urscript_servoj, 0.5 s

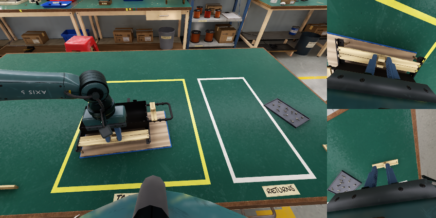R joints 46 92 -60 81 -86 76 87, 346 -614 65, 0 1 -100, -99 14 0, 24. L joints 95 38 -111 108 -91 72 -106, 422 143 59, -1 0 -100, -8 100 0, 27. Torso joints 327. Base. Camera 110 -5 497, 70 -4 -71, -6 -100 0
servoj([0.8061, 1.6004, -1.0509, 1.4084, -1.5094, 1.3346, 1.5171]) # right
rq_move(199) # right
servoj([1.6658, 0.6642, -1.9315, 1.8890, -1.5898, 1.2589, -1.8510]) # left
rq_move(193) # left
set_torso([0.327])
set_base([0.000, 0.000, 0.0000])

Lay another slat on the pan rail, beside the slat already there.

servoj([0.8066, 1.6010, -1.0504, 1.4101, -1.5100, 1.3353, 1.5177]) # right
servoj([1.7686, 0.7790, -1.8762, 1.9648, -1.5001, 1.3614, -1.8209]) # left
